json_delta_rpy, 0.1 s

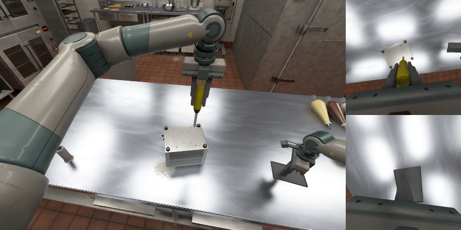R 550 -477 22, 0 0 -100, 90 -44 0, 0. L 598 -16 378, 0 0 -100, 0 -100 0, 32. Camera 138 10 739, 71 11 -69, 15 -99 0

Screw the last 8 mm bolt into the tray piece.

{"right": {"position": {"x": -0.3, "y": -0.7, "z": 0.0}}, "left": {"grip": 0.18}}
